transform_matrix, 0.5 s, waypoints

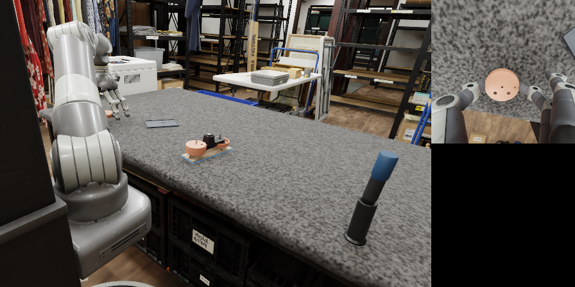R 471 582 56, 0 -2 -100, 19 -98 2, 68, tips 0 -49 176, 30 95 176, 0 43 178, -30 94 176. Base. Camera -186 -488 427, 76 52 -40, 59 -81 7
matrix: 0.982 0.187 0.001 0.471 0.187 -0.982 -0.017 0.582 -0.002 0.017 -1.000 0.056; gripper: 0.068; thumb: 0.000 -0.049 0.176; index: 0.030 0.095 0.176; middle: 0.000 0.043 0.178; ring: -0.030 0.094 0.176
base: 0.000 0.000 0.000

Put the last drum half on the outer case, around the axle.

matrix: 0.999 0.053 0.001 0.515 0.053 -0.998 -0.024 0.396 -0.001 0.024 -1.000 0.122; gripper: 0.053; thumb: 0.000 -0.043 0.175; index: 0.030 0.095 0.177; middle: 0.000 0.034 0.176; ring: -0.030 0.095 0.176
